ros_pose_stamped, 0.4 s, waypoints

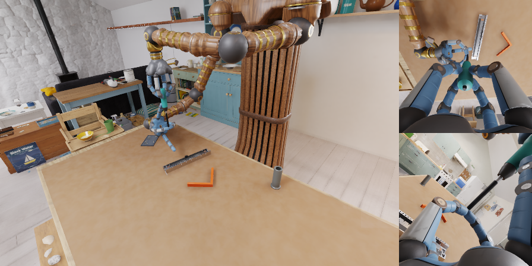R 611 -204 221, 8 97 23, 100 -9 2, 0, tips 0 -7 163, 140 0 162, 0 7 163, -141 0 162. L 605 -218 423, 0 0 -100, -63 77 0, 29, tips 0 24 178, 23 0 179, 0 -24 178, -26 0 177. Base. Camera 1161 658 737, -59 -65 -49, -71 70 -7
right_pose: {position: {x: 0.6111, y: -0.2039, z: 0.2211}, orientation: {x: -0.455, y: -0.425, z: -0.580, w: 0.526}}
right_gripper: {position: 0.0000}
right_thumb: {thumb_x: 0.0000, thumb_y: -0.0067, thumb_z: 0.1627}
right_index: {index_x: 0.1403, index_y: -0.0002, index_z: 0.1624}
right_middle: {middle_x: 0.0001, middle_y: 0.0071, middle_z: 0.1629}
right_ring: {ring_x: -0.1406, ring_y: -0.0002, ring_z: 0.1620}
left_pose: {position: {x: 0.6053, y: -0.2178, z: 0.4227}, orientation: {x: 0.336, y: -0.942, z: 0.000, w: 0.000}}
left_gripper: {position: 0.0288}
left_thumb: {thumb_x: 0.0000, thumb_y: 0.0241, thumb_z: 0.1777}
left_index: {index_x: 0.0234, index_y: -0.0003, index_z: 0.1787}
left_middle: {middle_x: -0.0003, middle_y: -0.0243, middle_z: 0.1782}
left_ring: {ring_x: -0.0255, ring_y: -0.0001, ring_z: 0.1771}
base: {forward: 0.0000, left: 0.0000, turn_left: 0.000}

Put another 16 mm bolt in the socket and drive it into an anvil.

right_pose: {position: {x: 0.6110, y: -0.2046, z: 0.2247}, orientation: {x: -0.454, y: -0.425, z: -0.580, w: 0.526}}
right_thumb: {thumb_x: 0.0000, thumb_y: -0.0060, thumb_z: 0.1623}
right_index: {index_x: 0.1398, index_y: -0.0002, index_z: 0.1626}
right_middle: {middle_x: 0.0002, middle_y: 0.0062, middle_z: 0.1620}
right_ring: {ring_x: -0.1399, ring_y: -0.0002, ring_z: 0.1618}
left_pose: {position: {x: 0.6052, y: -0.2178, z: 0.4237}, orientation: {x: 0.336, y: -0.942, z: 0.000, w: 0.000}}
left_gripper: {position: 0.0141}
left_thumb: {thumb_x: 0.0020, thumb_y: -0.0069, thumb_z: 0.1577}
left_index: {index_x: -0.0167, index_y: -0.0004, index_z: 0.1497}
left_middle: {middle_x: 0.0004, middle_y: 0.0207, middle_z: 0.1432}
left_ring: {ring_x: 0.0154, ring_y: -0.0021, ring_z: 0.1480}
base: {forward: 0.0001, left: 0.0000, turn_left: 0.000}
